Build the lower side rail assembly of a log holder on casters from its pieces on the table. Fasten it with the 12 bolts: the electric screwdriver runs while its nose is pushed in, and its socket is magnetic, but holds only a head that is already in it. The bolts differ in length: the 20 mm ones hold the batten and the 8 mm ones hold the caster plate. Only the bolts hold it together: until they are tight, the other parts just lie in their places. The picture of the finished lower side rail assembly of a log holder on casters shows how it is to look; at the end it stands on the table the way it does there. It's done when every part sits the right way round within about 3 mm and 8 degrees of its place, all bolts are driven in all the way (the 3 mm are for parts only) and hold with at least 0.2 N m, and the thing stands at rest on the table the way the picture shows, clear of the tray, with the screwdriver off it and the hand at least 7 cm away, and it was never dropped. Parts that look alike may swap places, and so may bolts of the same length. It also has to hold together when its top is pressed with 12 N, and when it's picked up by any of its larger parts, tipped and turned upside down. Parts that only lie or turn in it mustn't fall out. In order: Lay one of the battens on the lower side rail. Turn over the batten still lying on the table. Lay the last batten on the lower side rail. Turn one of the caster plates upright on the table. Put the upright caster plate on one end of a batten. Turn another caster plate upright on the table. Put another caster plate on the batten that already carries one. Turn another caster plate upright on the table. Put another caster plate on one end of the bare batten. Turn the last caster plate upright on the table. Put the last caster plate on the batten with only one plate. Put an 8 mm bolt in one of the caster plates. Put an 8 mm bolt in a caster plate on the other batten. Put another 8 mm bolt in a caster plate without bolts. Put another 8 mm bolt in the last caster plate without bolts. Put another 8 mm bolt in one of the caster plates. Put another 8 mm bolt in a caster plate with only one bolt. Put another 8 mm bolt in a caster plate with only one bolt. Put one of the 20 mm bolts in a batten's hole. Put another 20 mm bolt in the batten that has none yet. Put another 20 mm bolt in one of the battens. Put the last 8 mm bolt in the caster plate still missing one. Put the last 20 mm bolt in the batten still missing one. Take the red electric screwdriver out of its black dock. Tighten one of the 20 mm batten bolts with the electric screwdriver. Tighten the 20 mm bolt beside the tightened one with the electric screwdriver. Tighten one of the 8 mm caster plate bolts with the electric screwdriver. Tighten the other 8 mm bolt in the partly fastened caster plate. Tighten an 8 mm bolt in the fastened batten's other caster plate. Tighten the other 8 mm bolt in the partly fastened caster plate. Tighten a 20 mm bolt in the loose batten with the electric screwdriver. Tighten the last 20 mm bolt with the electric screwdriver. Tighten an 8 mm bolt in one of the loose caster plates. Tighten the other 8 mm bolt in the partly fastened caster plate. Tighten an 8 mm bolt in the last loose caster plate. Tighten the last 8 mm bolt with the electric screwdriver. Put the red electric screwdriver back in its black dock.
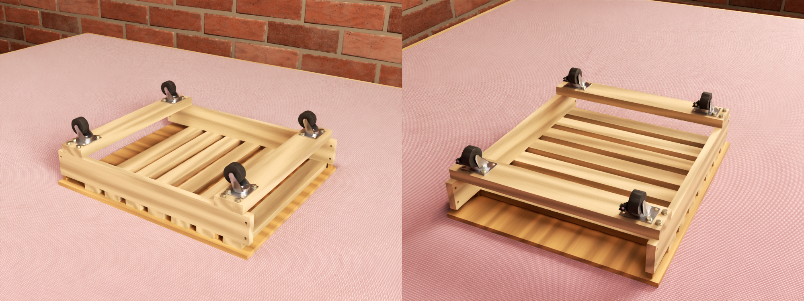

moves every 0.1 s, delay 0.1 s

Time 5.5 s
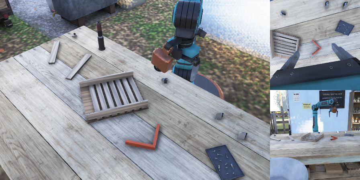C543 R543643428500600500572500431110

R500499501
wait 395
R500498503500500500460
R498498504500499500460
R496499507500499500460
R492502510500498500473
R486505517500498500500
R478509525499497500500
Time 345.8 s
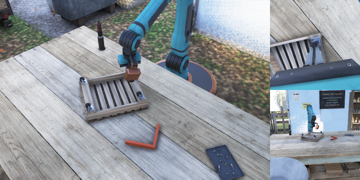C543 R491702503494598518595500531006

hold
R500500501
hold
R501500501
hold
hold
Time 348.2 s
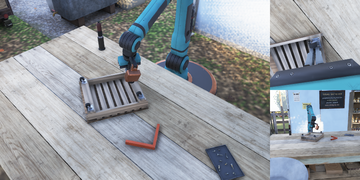C543 R491705503494598518595500531006

R500500500
R501500500
hold
hold
hold
hold
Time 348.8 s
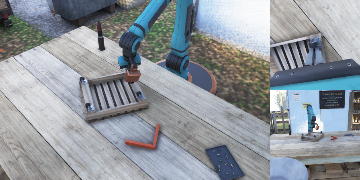C543 R491705502494598518595500531006

hold
hold
hold
hold
hold
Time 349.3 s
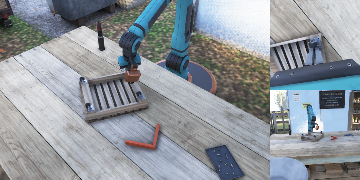C543 R491705502494598518595500531006

hold
hold
hold
R500500501503500501500
R500499501506500502500
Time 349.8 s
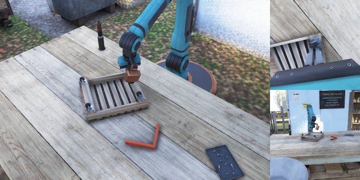C543 R491705502494598518595500531006

R500499500508500503500
R501499500507500503500
hold
hold
hold
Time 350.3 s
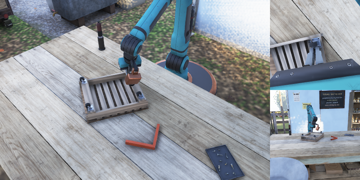C543 R491705502491596528595500531006

R500499501500500500504
hold
hold
hold
R501499500
